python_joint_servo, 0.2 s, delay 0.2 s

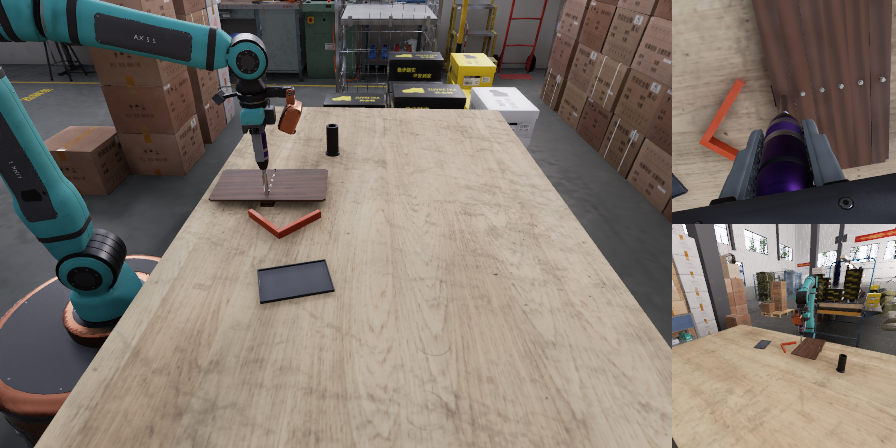R joints -3 -11 116 0 75 10, 536 24 148, 1 0 -100, 13 99 0, 33. Base. Camera 601 -898 572, 10 81 -58, 99 -14 -1
arm.servo_j([-0.049, -0.189, 2.024, 0.000, 1.304, 0.179])
arm.gripper.move(0.033)
base.move(0.000, 0.000, 0.000)

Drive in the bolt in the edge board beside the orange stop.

arm.servo_j([-0.050, -0.188, 2.030, 0.000, 1.297, 0.179])
arm.gripper.move(0.000)
